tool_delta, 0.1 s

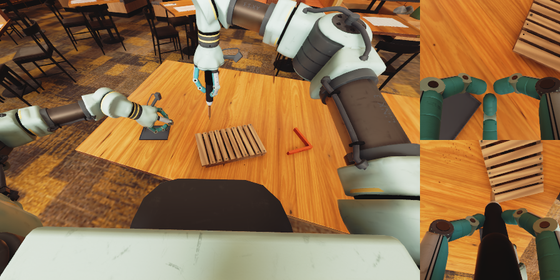R -3 312 458, 0 100 1, -53 1 -85, 21, tips 0 -15 146, 22 13 146, -13 8 146. L -186 474 434, 53 78 35, 82 -37 -44, 12, tips 0 14 132, 12 -7 132, -12 -7 133. Base. Camera 592, 0 81 58, 100 0 0

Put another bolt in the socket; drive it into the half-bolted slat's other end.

R504495544500500499485t502517491i473484483m523490485 L498469515523493459499t500500501i501500500m500500500 B500500500
